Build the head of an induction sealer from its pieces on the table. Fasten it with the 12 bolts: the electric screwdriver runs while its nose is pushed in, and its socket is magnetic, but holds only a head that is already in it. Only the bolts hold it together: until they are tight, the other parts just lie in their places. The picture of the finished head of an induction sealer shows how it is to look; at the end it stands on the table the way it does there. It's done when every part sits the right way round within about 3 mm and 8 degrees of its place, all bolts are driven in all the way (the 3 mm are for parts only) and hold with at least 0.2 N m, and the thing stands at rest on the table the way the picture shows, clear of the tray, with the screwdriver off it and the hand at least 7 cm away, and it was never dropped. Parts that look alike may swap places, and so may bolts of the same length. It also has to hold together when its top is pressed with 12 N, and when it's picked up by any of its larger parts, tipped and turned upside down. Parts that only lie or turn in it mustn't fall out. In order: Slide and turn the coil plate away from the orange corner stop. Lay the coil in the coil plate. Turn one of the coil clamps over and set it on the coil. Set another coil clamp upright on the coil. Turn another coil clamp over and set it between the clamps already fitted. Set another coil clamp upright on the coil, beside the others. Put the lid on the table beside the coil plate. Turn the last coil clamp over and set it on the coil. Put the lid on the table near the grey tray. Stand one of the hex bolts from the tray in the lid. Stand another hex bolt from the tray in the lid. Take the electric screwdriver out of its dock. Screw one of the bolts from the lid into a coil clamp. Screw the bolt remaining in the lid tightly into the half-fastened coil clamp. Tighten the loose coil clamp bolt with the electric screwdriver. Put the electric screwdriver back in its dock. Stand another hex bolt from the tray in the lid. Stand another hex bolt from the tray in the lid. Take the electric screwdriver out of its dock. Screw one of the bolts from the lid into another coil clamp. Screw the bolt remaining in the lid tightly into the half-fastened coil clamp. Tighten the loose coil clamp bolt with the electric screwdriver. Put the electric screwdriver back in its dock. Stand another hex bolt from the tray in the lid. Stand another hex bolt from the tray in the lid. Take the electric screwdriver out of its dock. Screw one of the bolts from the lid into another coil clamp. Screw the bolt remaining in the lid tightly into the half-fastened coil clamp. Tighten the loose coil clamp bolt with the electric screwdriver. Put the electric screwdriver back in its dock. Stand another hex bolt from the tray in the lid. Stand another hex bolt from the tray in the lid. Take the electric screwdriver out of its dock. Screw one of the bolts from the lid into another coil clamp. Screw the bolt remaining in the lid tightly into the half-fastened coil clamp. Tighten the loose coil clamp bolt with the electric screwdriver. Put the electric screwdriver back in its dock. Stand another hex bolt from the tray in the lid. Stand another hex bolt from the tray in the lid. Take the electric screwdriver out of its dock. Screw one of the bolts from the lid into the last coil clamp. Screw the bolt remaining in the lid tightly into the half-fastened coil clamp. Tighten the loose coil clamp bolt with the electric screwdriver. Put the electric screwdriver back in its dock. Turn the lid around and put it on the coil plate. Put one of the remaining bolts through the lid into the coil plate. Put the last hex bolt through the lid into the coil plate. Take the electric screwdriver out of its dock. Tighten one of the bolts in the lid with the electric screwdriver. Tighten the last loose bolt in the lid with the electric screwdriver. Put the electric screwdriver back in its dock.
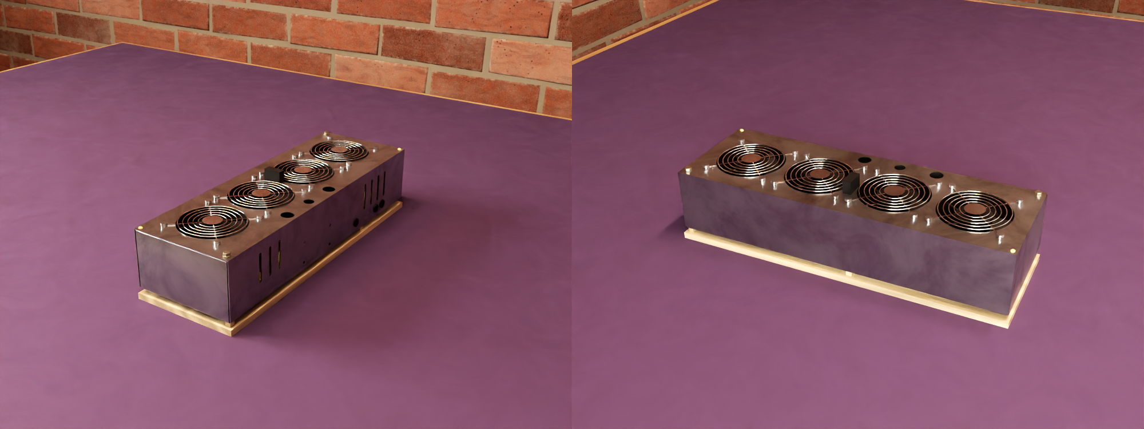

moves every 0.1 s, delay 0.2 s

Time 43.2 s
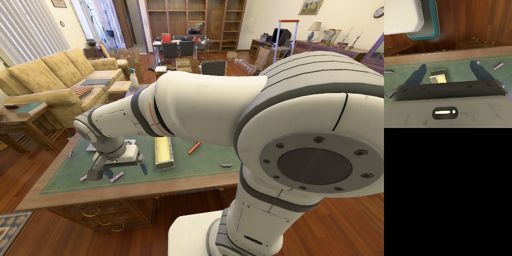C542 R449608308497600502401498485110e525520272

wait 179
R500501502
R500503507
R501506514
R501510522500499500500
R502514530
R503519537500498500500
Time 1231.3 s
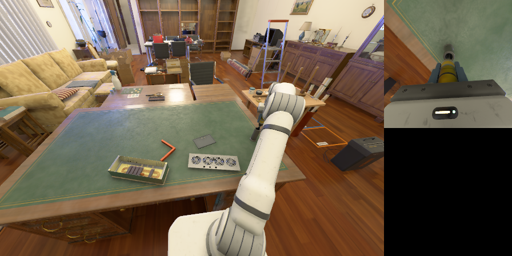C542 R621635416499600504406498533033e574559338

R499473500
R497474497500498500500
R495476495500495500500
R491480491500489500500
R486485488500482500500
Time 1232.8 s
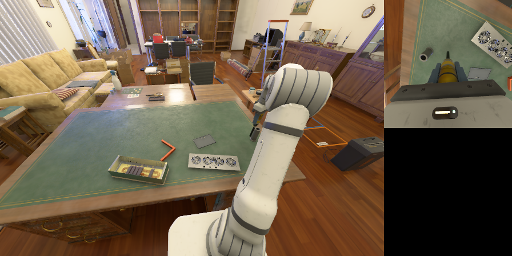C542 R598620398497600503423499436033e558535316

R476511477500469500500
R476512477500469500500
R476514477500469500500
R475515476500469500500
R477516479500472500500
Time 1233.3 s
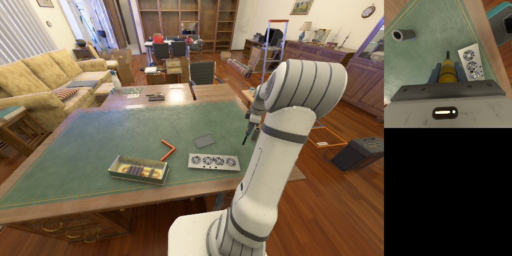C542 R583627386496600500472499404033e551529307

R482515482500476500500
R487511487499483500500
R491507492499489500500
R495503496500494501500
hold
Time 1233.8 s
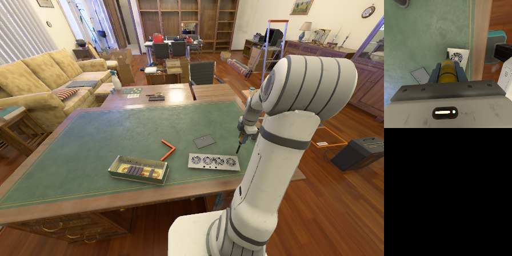C542 R572635377497600499515499401033e547526301

R500499499500500500500
hold
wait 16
R501500500
R503503500
R504507500
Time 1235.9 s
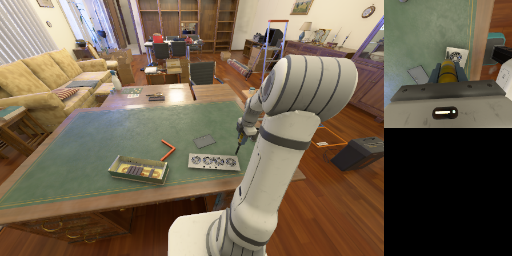C542 R571635376497600498518499402033e547526301

R504511500
R504511500
R503507500
R501503500
R500501499
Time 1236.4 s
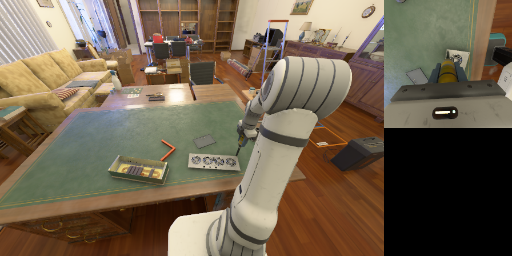C542 R573640377497600498518499402033e548527304

hold
R500499500
hold
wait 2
R500502500
R500505500
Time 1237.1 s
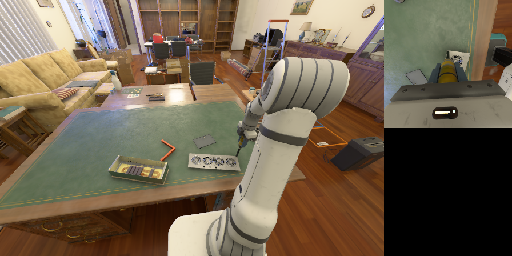C542 R573641377497600498518499402033e549527304

R500506500
R500504500
hold
hold
hold
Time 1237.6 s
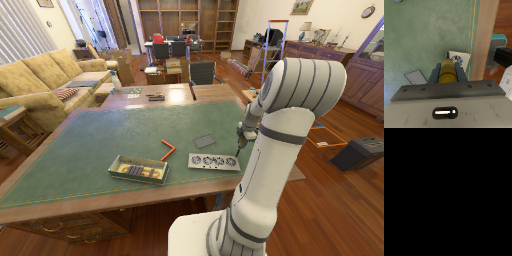C542 R573643377497600499518499402033e549528305

R500503500
hold
R500502499
R500502499
R500503499
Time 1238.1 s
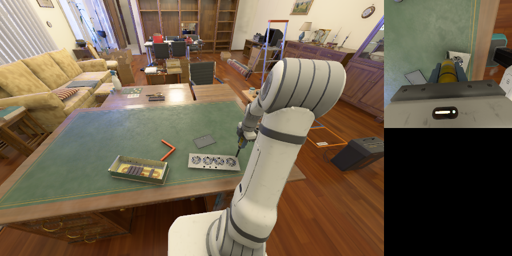C542 R573643377497600498518499402033e549528306

R500503500
hold
hold
hold
R500503499
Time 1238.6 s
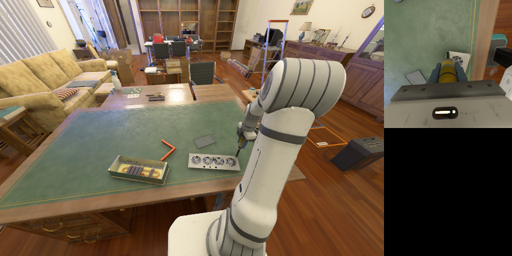C542 R573643377497600499518499402033e549528306

hold
hold
hold
hold
hold
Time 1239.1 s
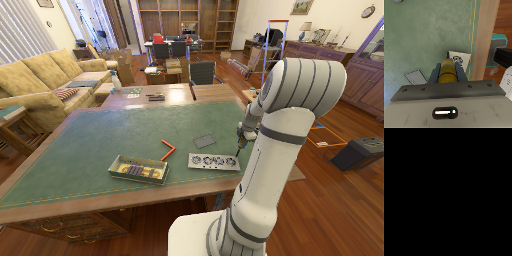C542 R573643377497600499518499402033e549528305

hold
hold
R500502500
R500501500
R500499500
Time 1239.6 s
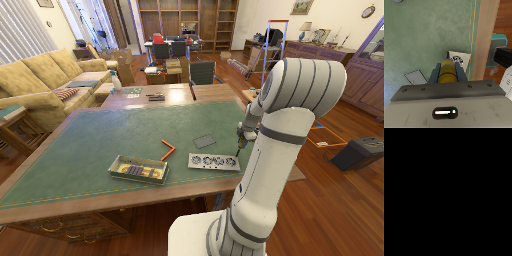C542 R573643377497600499518499402033e549528305

R500497499
R500494499
R499489500
R498487500
R496487499
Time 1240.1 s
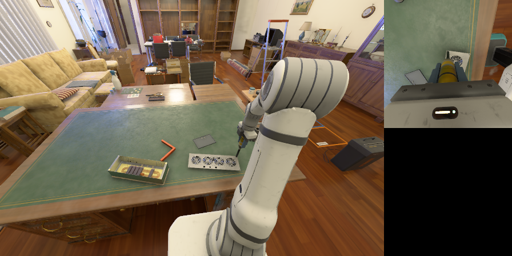C542 R573641377497600499518499402033e548527304

R495490499
R496493499
R497496500
R499498500
hold
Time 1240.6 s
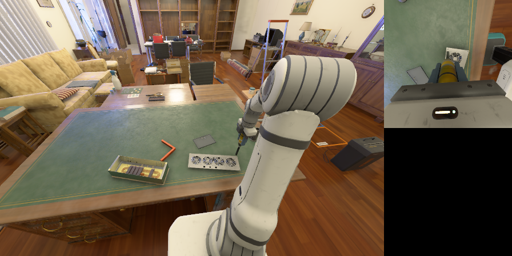C542 R571636376497600498518499402033e547526301

hold
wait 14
R496499502500499500500
R490498505500497500500
R481497511500495500500
R473496517500493500500
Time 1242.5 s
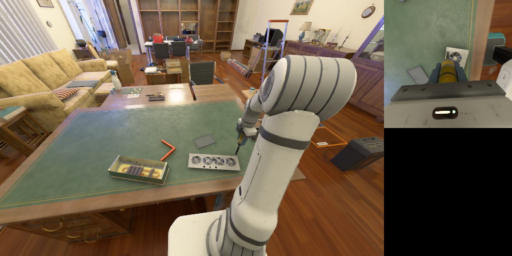C542 R570636377497600498519499402033e546526301

R464496520500490500500
R458496520500488500500
R454495519501488500500
R452495518501488501500
R451495515500488501500
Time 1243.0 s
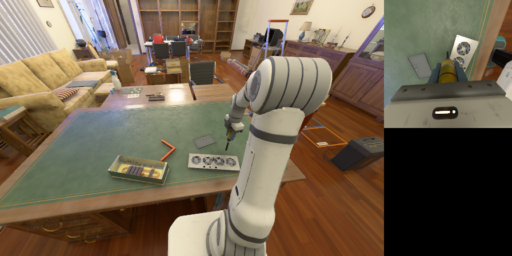C542 R551635386498600498536499407033e540527306

R451496513500488500500
R451496511500488500500
R451495508500489501500
R450495506500489501500
R448497505501489500500
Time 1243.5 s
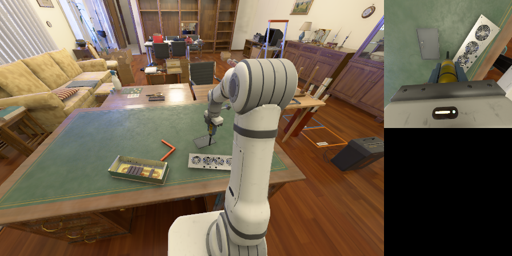C542 R524633393498600497556499417033e531529310

R448498503501489500500
R448497500500489501500
R449496496500488501500
R449497494500489500500
R449496492500489500500
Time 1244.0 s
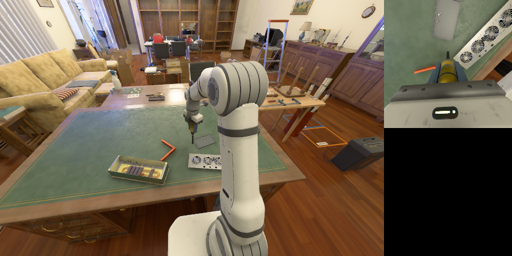C542 R498632394499600497570499429033e522531312

R449496491500489501500
R450496489500489501500
R451496486500490500500
R452495484500490500500
R453496482500490501500
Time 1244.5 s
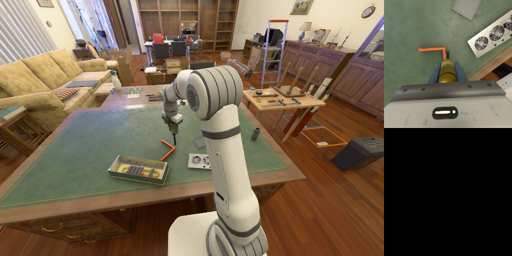C542 R469630389499600497584499445033e511533313

R453497481500490501500
R453497479500490500500
R454496476500490500500
R456496474500490500500
R458494472500490501500
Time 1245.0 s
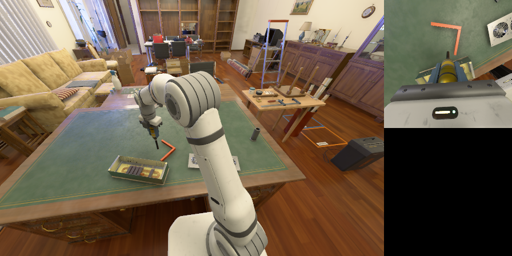C542 R441629377500600497593499464033e498537309

R460494471500490501500
R464495473500491500500
R470497477500492500500
R478498482500494500500
R486498487500496500500
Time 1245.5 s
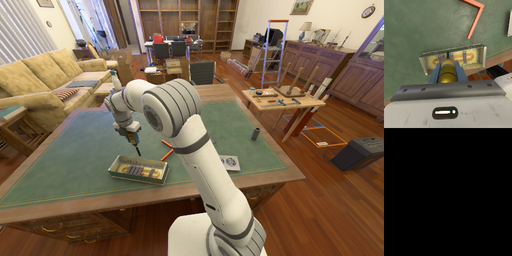C542 R421626363500600497598499480033e490538305

R493499493
hold
hold
hold
hold
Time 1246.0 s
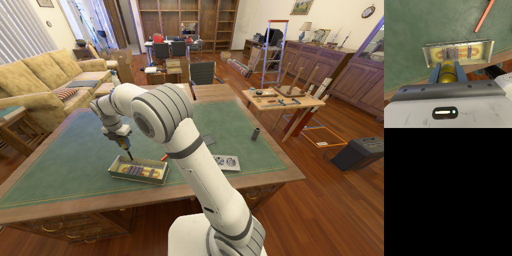C542 R414626356501600497599499486033e487539303

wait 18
R500500500
R499504499
R498511498
R498519498
R499524499
R500523500
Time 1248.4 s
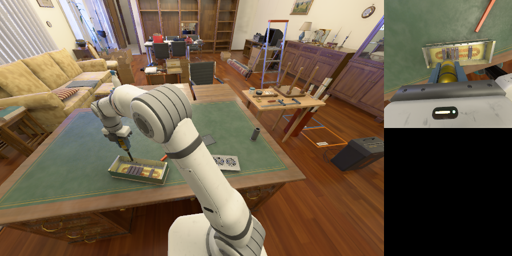C542 R413629356501600497599499486033e486540304

R500519499
R500511499
R500504500
R500501500
hold
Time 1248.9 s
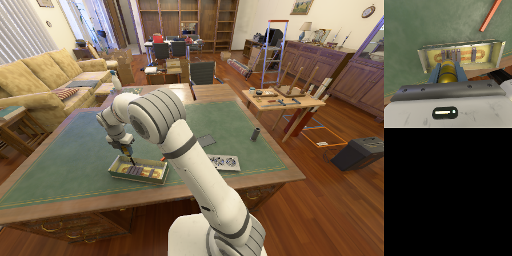C542 R413640356501600497599499486033e483543305

hold
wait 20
R501500500
R501501500
hold
R500501499
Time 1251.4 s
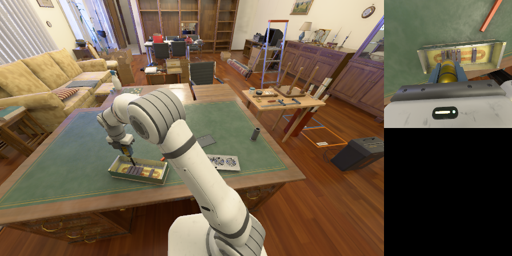C542 R413641356501600497599499486033e483543306

R500501499
R500501500
R500500500
R500501500
R500499500
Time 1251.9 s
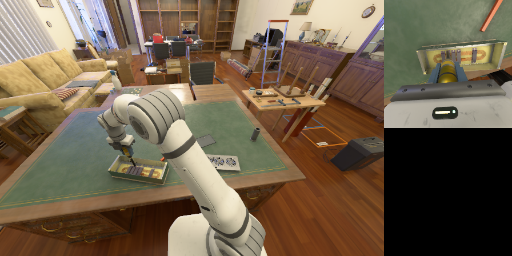C542 R413642356501600497599499486033e483543306

hold
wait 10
R500497499
R500496499
R501496499
R501498500
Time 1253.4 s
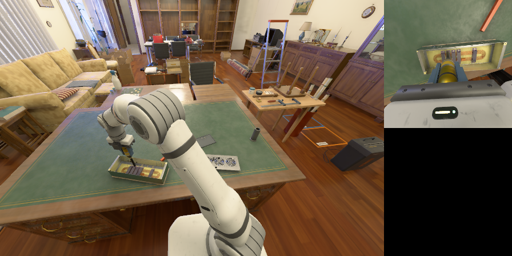C542 R413641356501600497599499486033e483543306

R500501501
R500502500
R500502500
R500501500
R500501500
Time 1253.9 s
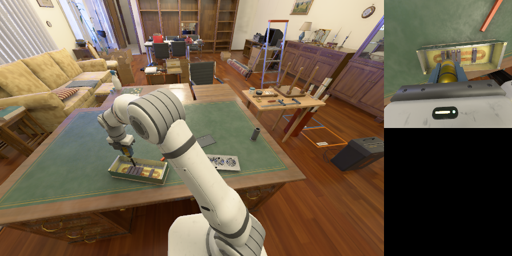C542 R413642356501600497599499486033e483543306

R500499500
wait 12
R500498500
R500496500
R501495499
hold
R500500500
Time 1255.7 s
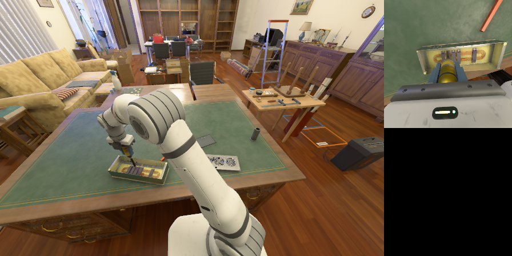C542 R413641356501600497599499486033e483543306

R499502500
R500502500
R501502500
hold
R500499500
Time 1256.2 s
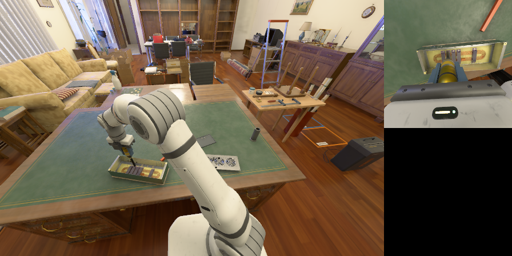C542 R413642356501600497599499486033e483543306

hold
hold
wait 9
R500497500
R500495500
hold
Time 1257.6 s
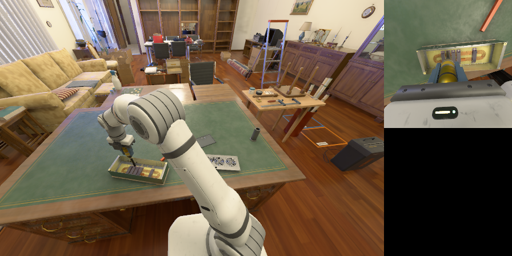C542 R413642356501600497599499486033e483543306

hold
R501500500
R501502500
R500502500
R500502500
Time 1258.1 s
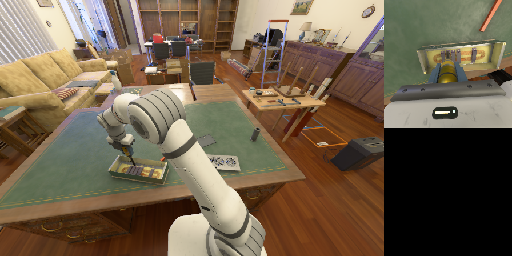C542 R413641356501600497599499486033e483543306

R500501499
R500500499
R500500500
R500501500
R500502500
R500499500
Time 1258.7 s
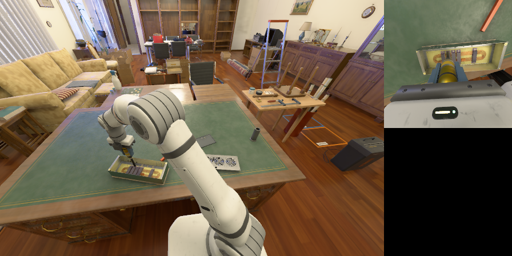C542 R413642356501600497599499486033e483543306

hold
hold
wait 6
R500500499
R501502499
R501504499
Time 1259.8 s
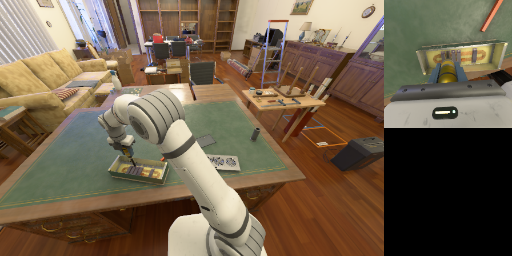C542 R413642356501600497599499486033e483543306

R501506500499500500500
R500506500
hold
R500503499
hold
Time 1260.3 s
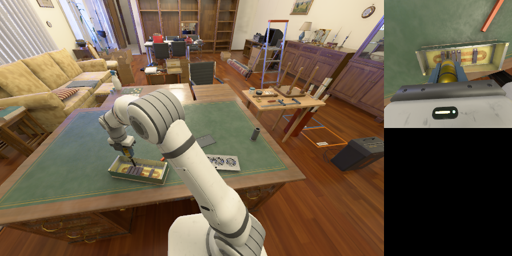C542 R413643356501600498599499486033e482544306

hold
hold
R500504499
hold
hold
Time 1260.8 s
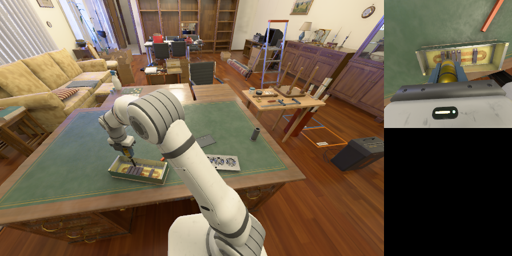C542 R413643356500600498599499486033e482544306

hold
hold
hold
hold
hold
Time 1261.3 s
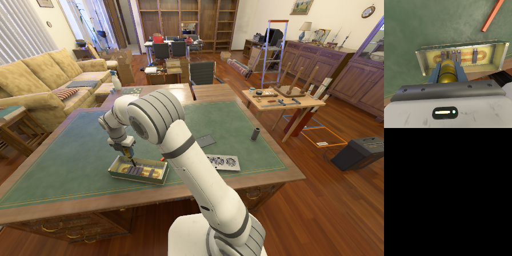C542 R413644356501600498599499486033e482544306

hold
hold
hold
R500502499
R500499499
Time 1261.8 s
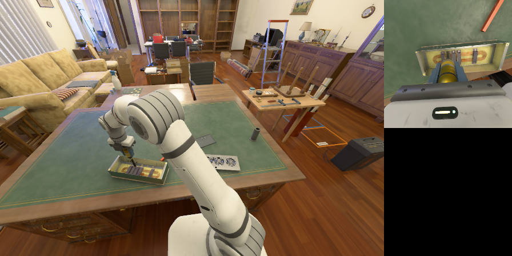C542 R413644356501600498599499486033e482544306

R500498499
R500497500
R500496500
R500494500
hold
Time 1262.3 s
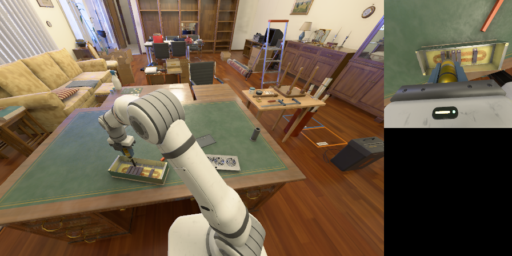C542 R413643356501600497599499486033e483544306

hold
R500499500
hold
hold
hold
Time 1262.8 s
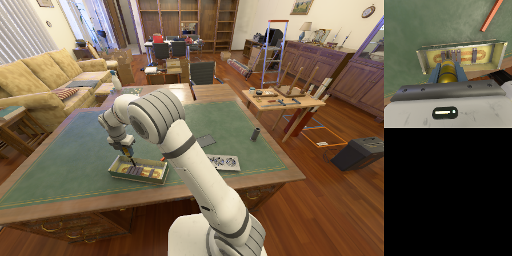C542 R413642356501600497599499486033e483543306

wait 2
R500496500
R500493499
R500487499
R500482500
R501477500
R503474500
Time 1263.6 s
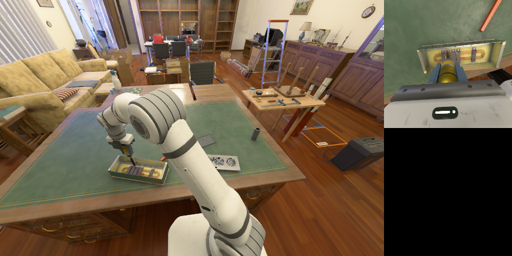C542 R413638356501600497599499486033e484542305

R511475503500502500500
R520478506500504500500
R530483508500506500500
R539488510500508500500
R547493513500509500500
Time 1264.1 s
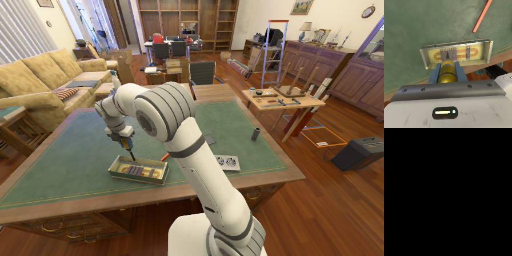C542 R419626358500600497598499482033e492536303

R551497515500510500500
R553500514500510500500
R553503512500510499500
R552504511500510499500
R550504512500510499500
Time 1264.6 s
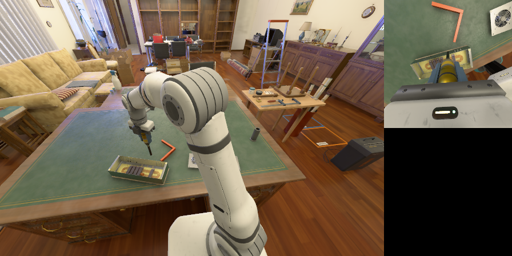C542 R443624365499600497594500467033e504530301

R550505512500510500500
R550508513500510500500
R550510513500509499500
R549512513500509499500
R543513511500509500500
